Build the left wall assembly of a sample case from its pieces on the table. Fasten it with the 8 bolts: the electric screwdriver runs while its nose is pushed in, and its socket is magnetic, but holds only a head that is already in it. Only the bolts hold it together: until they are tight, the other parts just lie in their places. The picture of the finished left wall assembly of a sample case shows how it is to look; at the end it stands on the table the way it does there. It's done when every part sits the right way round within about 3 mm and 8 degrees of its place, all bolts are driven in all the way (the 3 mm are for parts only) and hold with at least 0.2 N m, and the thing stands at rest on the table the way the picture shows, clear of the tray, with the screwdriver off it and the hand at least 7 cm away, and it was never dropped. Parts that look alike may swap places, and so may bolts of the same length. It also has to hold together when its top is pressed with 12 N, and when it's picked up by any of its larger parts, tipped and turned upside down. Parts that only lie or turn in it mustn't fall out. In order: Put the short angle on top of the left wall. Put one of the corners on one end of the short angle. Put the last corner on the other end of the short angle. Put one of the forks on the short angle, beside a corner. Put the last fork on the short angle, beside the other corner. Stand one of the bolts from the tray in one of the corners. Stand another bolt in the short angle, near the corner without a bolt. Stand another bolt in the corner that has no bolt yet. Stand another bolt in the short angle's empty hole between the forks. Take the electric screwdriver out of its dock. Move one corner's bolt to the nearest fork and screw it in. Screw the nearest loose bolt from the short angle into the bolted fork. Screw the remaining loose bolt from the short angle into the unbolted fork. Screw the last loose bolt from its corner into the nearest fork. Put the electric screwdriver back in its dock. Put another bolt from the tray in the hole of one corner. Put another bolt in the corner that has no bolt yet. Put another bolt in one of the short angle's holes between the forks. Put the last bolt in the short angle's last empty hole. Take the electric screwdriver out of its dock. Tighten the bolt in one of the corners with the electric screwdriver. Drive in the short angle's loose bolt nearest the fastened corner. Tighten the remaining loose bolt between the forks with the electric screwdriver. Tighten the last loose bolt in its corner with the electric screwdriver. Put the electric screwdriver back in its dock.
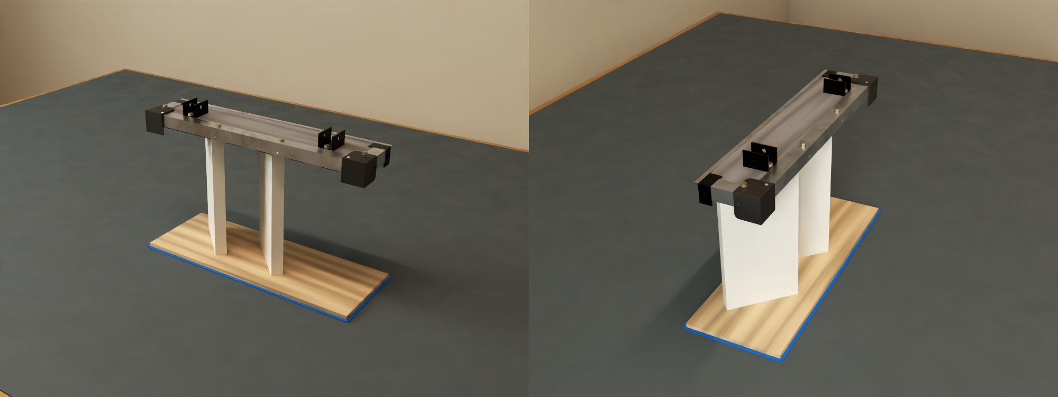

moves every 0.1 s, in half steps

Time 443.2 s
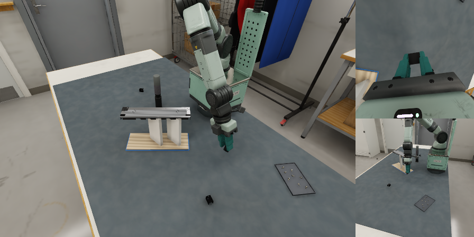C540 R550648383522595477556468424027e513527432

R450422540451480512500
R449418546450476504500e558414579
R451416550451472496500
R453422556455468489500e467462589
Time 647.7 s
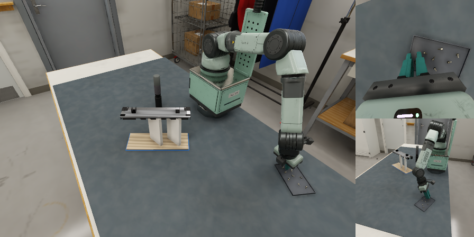C540 R621677379535591520549500413013e591558415

R500506500
R500504500
R500504500
R500504500
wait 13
R500504500500500500487
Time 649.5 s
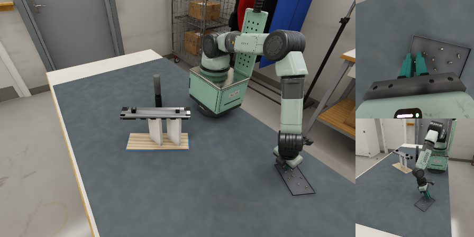C540 R621677379535591520549500413013e591558415

hold
hold
hold
hold
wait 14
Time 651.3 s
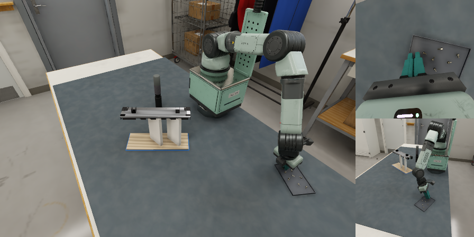C540 R621677378535591520549500413006e591558415

hold
hold
hold
hold
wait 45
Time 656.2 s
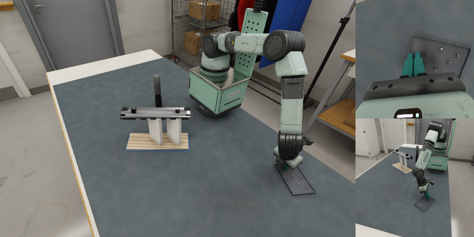C540 R621677378535591520549500413006e591558415

hold
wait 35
R499500501
R500492500
R496474501501498501500
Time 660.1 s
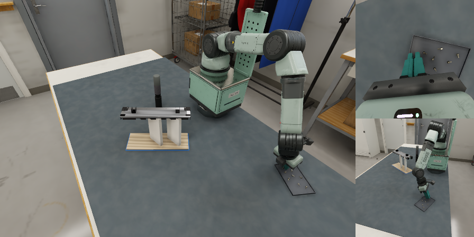C540 R621676379535591520549500413006e591558415

R491452502506492503500
R476432506511480506500
R461416511519466509500
R442406517525454513500
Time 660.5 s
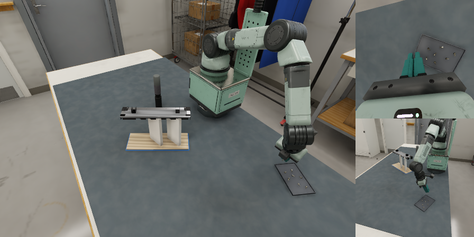C540 R615661380526590534563511423006e591552417

R434408522529452514500e498486504
R424412523530452513500
R415416525532452512500
R407424528532454512500
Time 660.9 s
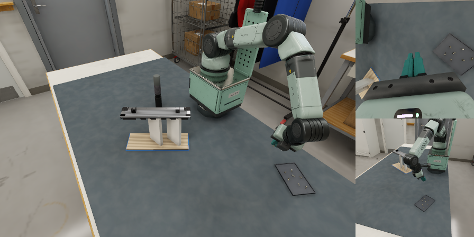C540 R599644385503582557583530452006e589548418

R401428530533456510500
R398432533533456510500
R399436534535456509500
R399442537535456509500
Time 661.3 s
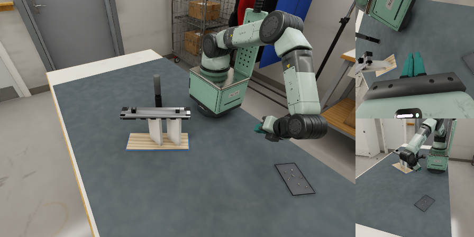C540 R578630391479567571590542487006e585546417

R397446541536456508500e500488506
R399452546538456509500
R399456546538456509500
R399458546538458509500
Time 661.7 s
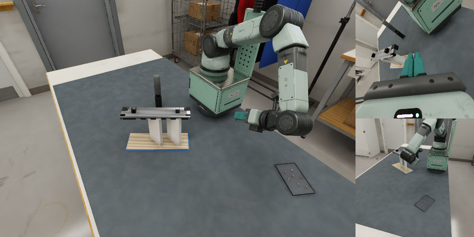C540 R557620400453546575585546525006e585542419

R399460546539456508500
R403468545541456509500
R404474543541456509500
R411482542541458509500
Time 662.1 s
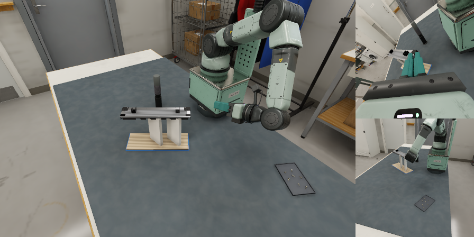C540 R537614409430523567570539560006e584538421

R420486543539458508500
R424492541541456509500
R430498539541456509500e525508507
R434506535541456509500
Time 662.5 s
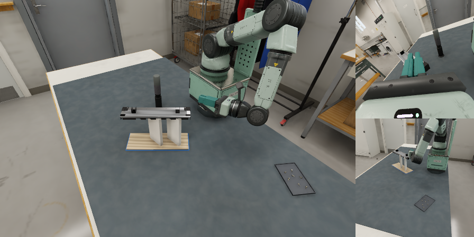C540 R522613417412501547546522586006e587538423

R445510528539456508500
R453518523538458509500
R464528517532460509500
R474540510525468507500
